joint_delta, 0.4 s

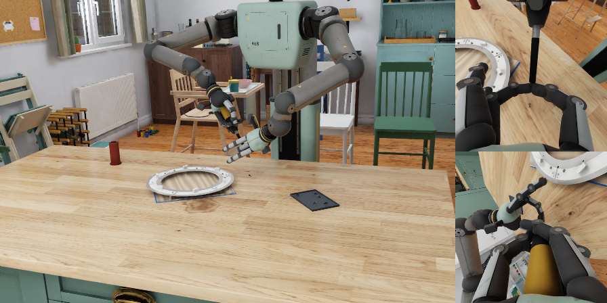R joints 70 41 -94 118 -28 -18 -96, 480 61 188, 26 73 -63, -33 -55 -77, 21, tips 0 -1 143, 23 -8 141, 0 37 147, -23 -9 140. L joints 60 40 -79 72 -67 37 98, 497 115 95, -28 -78 -56, -94 34 0, 0, tips 0 9 128, 23 -77 146, 0 -5 130, -23 -78 145. Torso joints 770. Base. Camera 1987 1095 622, -78 -56 -28, -57 82 -4

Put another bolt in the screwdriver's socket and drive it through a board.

R481499518505492461688485t500514492i500499500m500470491r500500500 L521517507592495368577500t500496498i500500500m500506497r500500500 T501 B500500500
